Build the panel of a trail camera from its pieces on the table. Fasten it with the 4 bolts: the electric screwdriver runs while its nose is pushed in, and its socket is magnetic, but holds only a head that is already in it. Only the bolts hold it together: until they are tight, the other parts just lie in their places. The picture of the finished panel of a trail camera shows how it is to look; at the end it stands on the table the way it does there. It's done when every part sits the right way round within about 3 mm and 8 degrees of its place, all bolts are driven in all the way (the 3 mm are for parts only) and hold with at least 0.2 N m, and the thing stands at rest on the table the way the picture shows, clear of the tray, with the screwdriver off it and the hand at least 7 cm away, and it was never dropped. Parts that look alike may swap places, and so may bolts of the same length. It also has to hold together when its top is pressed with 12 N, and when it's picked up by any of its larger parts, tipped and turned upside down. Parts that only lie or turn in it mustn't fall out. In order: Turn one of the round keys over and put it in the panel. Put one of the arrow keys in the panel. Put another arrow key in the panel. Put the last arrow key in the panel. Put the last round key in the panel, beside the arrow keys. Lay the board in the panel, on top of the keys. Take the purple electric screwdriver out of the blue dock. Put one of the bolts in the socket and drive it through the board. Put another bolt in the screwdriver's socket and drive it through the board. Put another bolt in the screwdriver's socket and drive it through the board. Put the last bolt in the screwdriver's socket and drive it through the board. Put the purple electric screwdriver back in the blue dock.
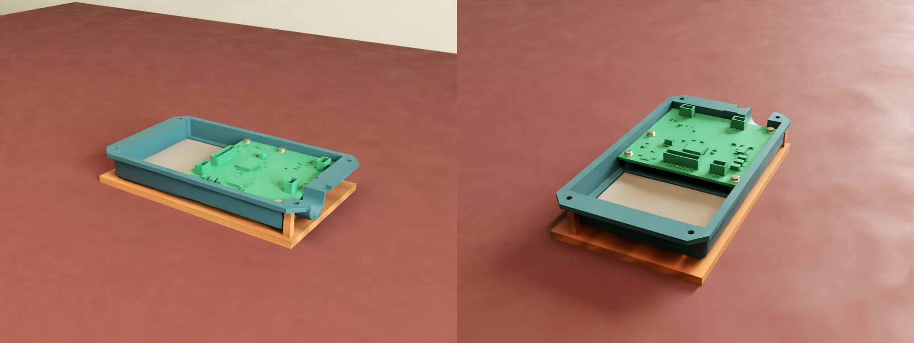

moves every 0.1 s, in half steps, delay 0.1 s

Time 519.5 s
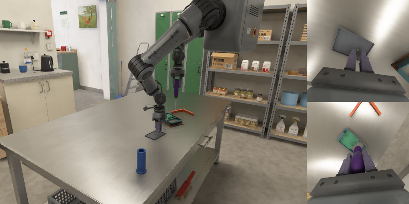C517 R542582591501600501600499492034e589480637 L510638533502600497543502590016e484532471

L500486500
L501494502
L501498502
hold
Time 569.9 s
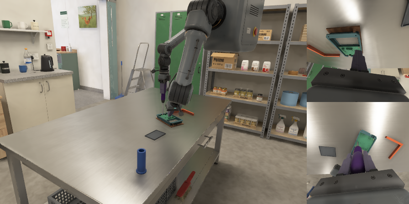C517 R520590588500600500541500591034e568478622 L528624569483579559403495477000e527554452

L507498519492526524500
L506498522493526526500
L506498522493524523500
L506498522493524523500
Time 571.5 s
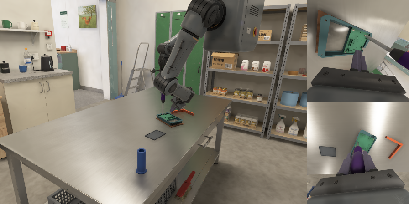C517 R520590588500600500541500591034e568478622 L534623588468576556444437554000e514551483

L502508519493516517500
L500512513494512512500
L500512509498506505500
L500510504499502503500
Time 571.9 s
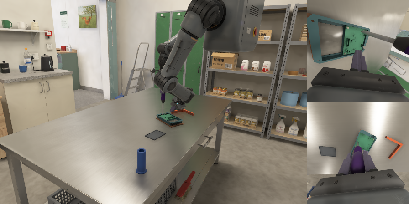C517 R520590588500600500541500591034e568478622 L535625592466576556458435563000e514549490

hold
hold
L498500501
hold
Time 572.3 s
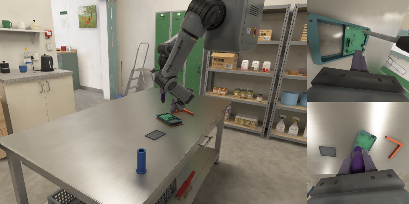C517 R520590588500600500541500591034e568478622 L535625592466576556459434563000e515549491

hold
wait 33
R500502500 L499506503
R500506500 L496514506
R500510500 L494522510
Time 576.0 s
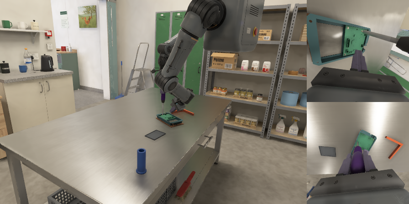C517 R520590588500600500541500591034e568478622 L534626593466576556459434563000e515549491

R498512501 L493530512
R497512499 L494532512
R499510498 L496530511
R500506500 L496524506
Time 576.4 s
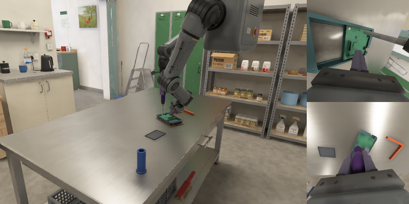C517 R519593588500600500541500591034e568480621 L533632595465576556459434563000e519550493

R500502500 L499516503
L500510500
L499506498
hold
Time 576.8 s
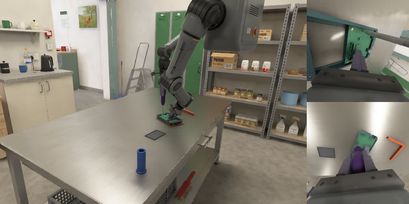C517 R520594588500600500541500591034e568481621 L533636596465575556459434563000e521551495

hold
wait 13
R500500500
R500502500
R500504500
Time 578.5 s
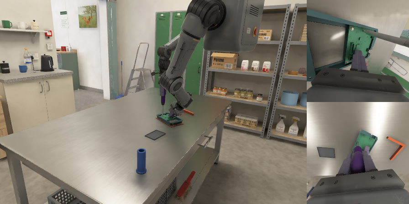C517 R520595588500600500541500591034e568481621 L533636596466575556459434563000e521551495

R500504500
R500504500
R499502498
R499502498
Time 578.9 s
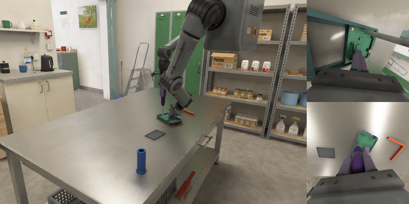C517 R520596588500600500541500591034e568482621 L533636596466575556459434563000e521551495

R500502500
hold
R500500500
hold
R500502500
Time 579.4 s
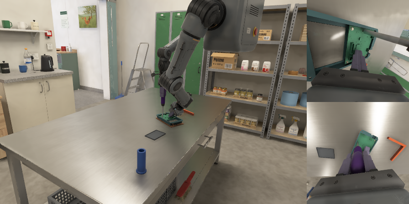C517 R520596588500600500541500591034e568482621 L533636596466575556459434563000e521551495

R500502500
R500502500
hold
R500504500
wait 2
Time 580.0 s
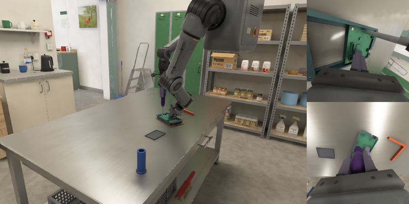C517 R519597588501600500541500591034e567483621 L533636596466575556459434563000e521551495

R502504499
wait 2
R500504500
R500506500
hold
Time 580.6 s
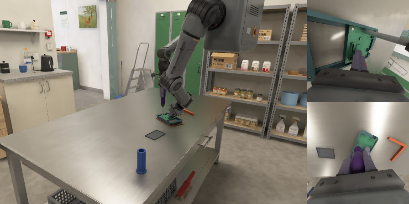C517 R519597588501600500541500591034e567483621 L533636596466575556459434563000e521551495

hold
hold
R502506499
hold
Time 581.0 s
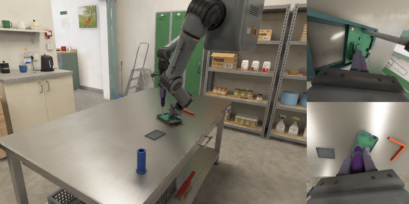C517 R519597588501600500541500591034e567483621 L533636596466575556459434563000e521551495

hold
R500506500
hold
hold
